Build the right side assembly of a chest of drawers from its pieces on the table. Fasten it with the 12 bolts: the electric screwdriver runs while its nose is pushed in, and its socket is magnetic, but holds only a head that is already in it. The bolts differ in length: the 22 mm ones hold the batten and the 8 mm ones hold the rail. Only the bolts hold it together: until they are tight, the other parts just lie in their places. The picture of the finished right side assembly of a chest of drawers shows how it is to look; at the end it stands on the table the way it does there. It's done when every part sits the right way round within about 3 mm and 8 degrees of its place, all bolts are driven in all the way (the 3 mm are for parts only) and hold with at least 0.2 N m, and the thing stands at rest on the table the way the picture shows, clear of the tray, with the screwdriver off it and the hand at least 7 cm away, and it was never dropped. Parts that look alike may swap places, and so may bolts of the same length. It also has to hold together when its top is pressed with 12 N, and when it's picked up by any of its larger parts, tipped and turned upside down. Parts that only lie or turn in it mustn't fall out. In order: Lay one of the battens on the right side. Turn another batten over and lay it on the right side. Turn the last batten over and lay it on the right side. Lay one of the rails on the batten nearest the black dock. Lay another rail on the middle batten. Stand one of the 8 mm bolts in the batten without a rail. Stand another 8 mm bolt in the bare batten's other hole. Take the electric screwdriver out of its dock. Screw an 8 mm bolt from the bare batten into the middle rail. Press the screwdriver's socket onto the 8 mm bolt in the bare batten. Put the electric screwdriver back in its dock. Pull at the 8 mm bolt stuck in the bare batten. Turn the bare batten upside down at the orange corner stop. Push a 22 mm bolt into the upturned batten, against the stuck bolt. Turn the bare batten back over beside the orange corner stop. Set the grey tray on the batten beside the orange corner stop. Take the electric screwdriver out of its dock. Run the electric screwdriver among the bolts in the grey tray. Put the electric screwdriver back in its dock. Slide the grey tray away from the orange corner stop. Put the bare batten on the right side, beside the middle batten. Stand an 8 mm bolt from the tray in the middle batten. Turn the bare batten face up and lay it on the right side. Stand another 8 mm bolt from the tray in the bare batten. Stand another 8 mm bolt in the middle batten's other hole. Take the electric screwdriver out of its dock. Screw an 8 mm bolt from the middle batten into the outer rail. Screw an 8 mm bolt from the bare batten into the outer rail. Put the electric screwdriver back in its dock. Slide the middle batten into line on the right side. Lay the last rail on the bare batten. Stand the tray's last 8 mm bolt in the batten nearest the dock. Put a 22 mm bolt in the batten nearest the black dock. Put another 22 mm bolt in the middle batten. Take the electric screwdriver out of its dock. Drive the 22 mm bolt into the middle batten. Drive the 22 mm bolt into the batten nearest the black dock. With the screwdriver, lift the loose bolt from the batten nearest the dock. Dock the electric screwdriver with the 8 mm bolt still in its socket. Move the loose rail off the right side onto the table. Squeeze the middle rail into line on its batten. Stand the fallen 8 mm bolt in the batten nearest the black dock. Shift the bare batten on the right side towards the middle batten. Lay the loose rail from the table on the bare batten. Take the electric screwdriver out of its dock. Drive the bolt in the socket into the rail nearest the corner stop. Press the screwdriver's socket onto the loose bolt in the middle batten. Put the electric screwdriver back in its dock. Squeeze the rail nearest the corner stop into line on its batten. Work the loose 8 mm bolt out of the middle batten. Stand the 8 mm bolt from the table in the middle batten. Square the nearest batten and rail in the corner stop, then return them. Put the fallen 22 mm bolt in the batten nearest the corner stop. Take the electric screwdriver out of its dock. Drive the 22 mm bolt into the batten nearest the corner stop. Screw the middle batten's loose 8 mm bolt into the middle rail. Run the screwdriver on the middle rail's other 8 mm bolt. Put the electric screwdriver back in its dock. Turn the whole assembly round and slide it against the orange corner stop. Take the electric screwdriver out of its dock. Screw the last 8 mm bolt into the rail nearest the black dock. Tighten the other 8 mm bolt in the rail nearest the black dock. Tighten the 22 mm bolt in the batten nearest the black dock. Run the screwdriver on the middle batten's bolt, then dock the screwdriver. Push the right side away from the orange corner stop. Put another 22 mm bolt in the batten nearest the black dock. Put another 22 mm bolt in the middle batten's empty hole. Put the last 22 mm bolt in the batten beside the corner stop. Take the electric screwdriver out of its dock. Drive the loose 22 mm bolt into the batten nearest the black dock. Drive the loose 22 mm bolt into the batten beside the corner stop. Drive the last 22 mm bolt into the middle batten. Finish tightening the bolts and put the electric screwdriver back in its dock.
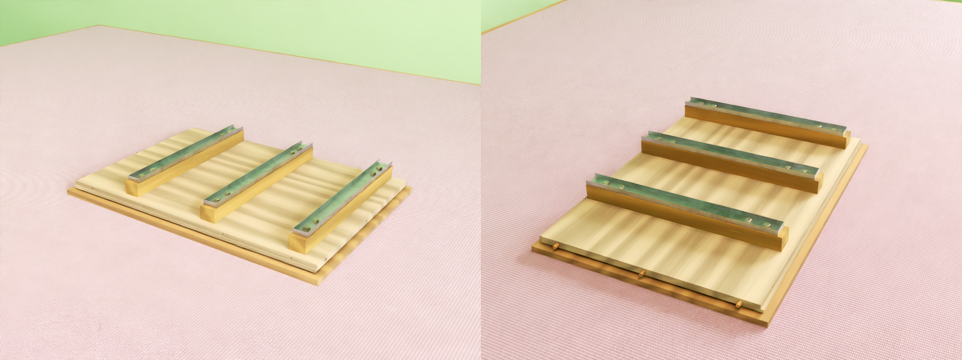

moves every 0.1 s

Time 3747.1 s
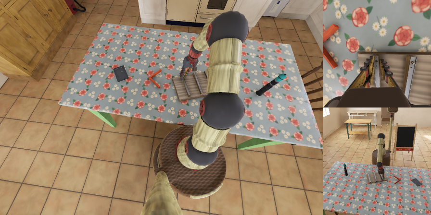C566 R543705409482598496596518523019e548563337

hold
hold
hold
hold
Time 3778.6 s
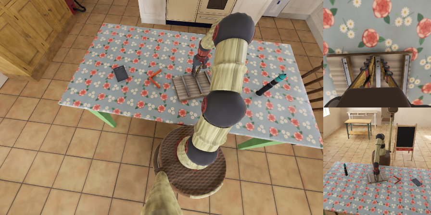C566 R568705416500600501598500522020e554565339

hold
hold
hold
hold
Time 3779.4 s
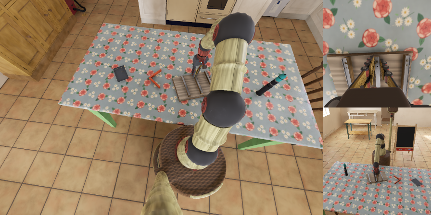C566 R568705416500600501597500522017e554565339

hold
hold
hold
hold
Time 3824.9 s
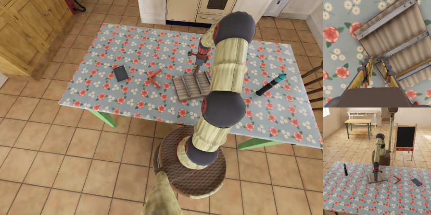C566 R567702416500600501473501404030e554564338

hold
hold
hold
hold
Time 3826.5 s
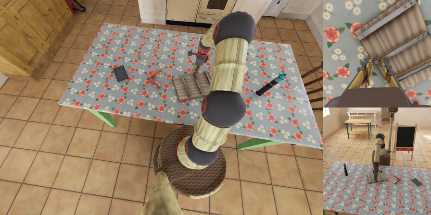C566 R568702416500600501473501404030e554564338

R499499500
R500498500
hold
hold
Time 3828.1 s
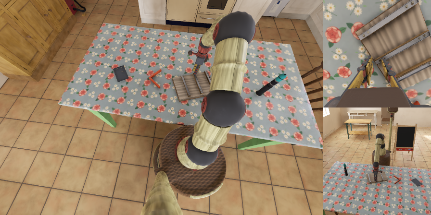C566 R568702417500600501473501404030e554564338

hold
hold
hold
hold
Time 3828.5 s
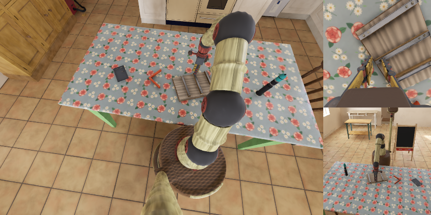C566 R568702417500600501473501404030e554564338

hold
hold
hold
hold
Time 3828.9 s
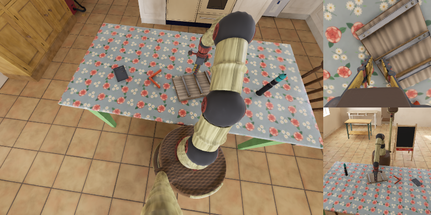C566 R568702417500600501473501404030e554564338

hold
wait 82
R499498498
R499498497
R499498496
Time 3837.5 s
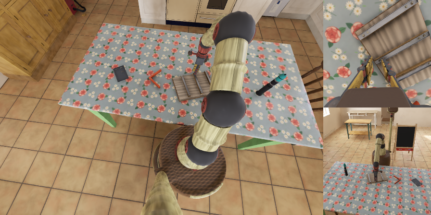C566 R568702417500600501473501404030e554564338

R499498496
R499498497
R499499497
hold
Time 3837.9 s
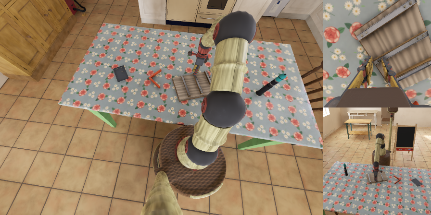C566 R568702416500600501473501404030e554564338

R499499498
R499499499
hold
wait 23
R500498500
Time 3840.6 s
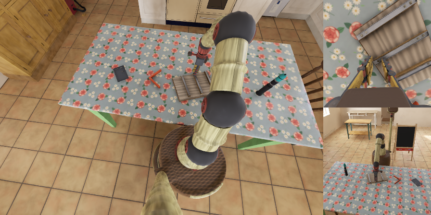C566 R568702416500600501473501404030e554564338

hold
hold
hold
R500498500
hold
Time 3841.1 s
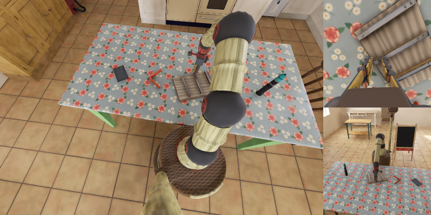C566 R568702416500600501473501404030e554564338

R500499500
hold
hold
R499498500
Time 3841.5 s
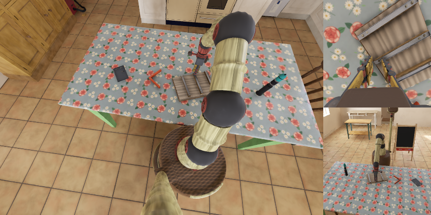C566 R568702417500600501473501404030e554564338

hold
R500498500
hold
hold
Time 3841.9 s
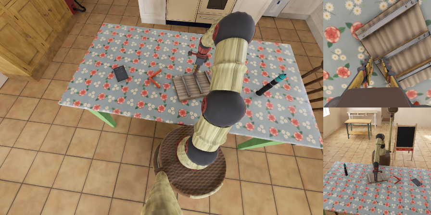C566 R568702417500600500473501404030e554564339

hold
hold
hold
hold
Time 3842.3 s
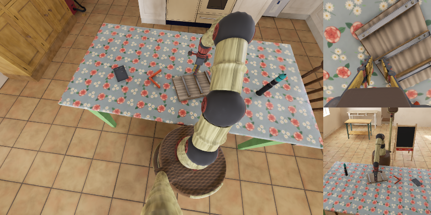C566 R568702417500600500473501404030e554564339

hold
hold
hold
hold
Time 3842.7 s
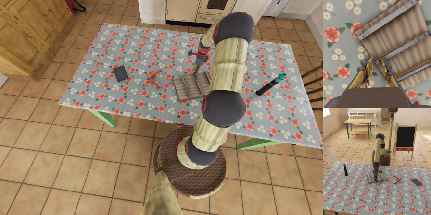C566 R568702417500600500473501404030e554564339

hold
hold
hold
hold
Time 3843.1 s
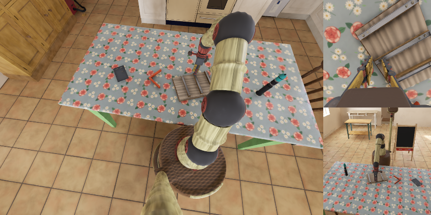C566 R568702417500600500473501404030e554564339

hold
hold
hold
hold
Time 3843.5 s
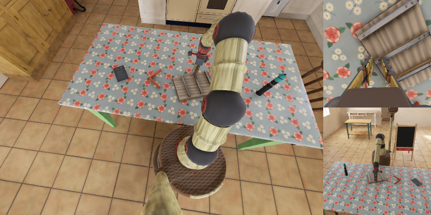C566 R568702417500600500473501404030e554564339

hold
hold
hold
hold
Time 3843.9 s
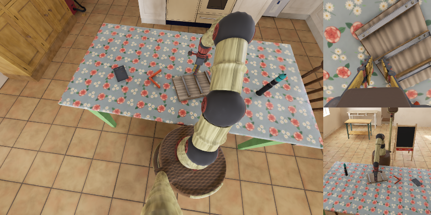C566 R568702417500600500473501404030e554564339

hold
hold
hold
hold
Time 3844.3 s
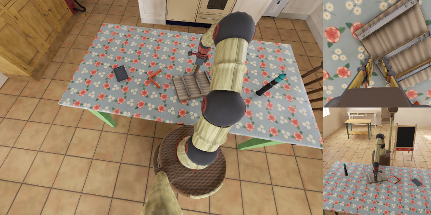C566 R568702417500600500473501404030e554564339

hold
hold
hold
hold
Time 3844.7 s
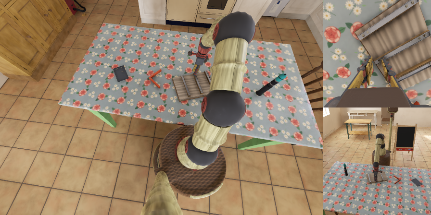C566 R568702417500600500473501404030e554564339

hold
hold
hold
hold
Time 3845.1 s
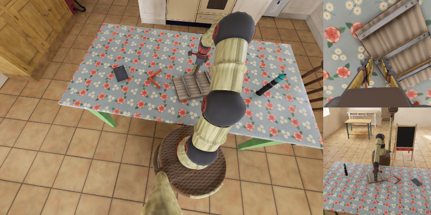C566 R568702417500600500473501404030e554564339

hold
hold
hold
hold
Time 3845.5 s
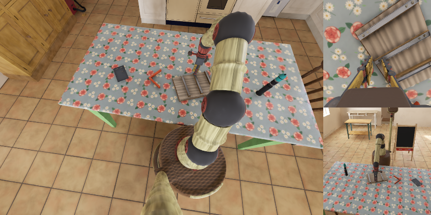C566 R568702417500600500473501404030e554564339

hold
hold
hold
hold
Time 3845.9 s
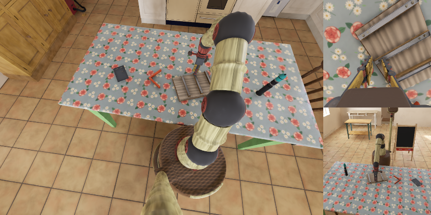C566 R568702417500600500473501404030e554564339

hold
hold
hold
hold
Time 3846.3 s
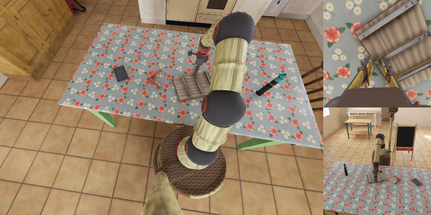C566 R568702417500600501473501404030e554564339

hold
hold
hold
hold
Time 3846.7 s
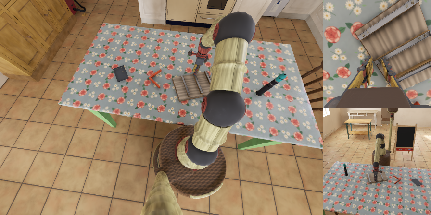C566 R568702417500600501473501404030e554564339

hold
hold
hold
hold
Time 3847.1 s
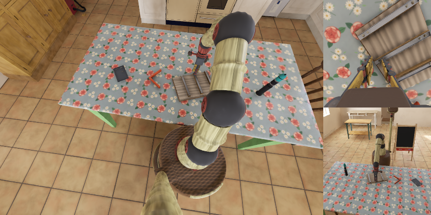C566 R568702417500600501473501404030e554564339

hold
hold
hold
hold
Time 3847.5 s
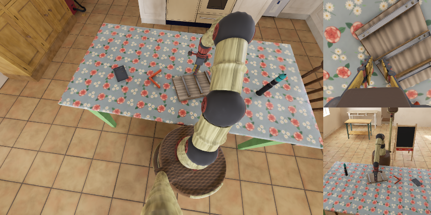C566 R568702417500600501473501404030e554564339

hold
hold
hold
hold
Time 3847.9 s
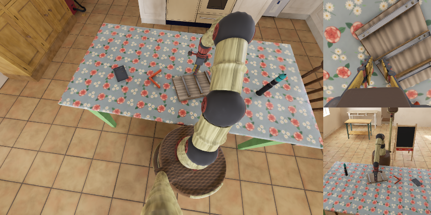C566 R568702417500600501473501404030e554564339

hold
hold
hold
hold
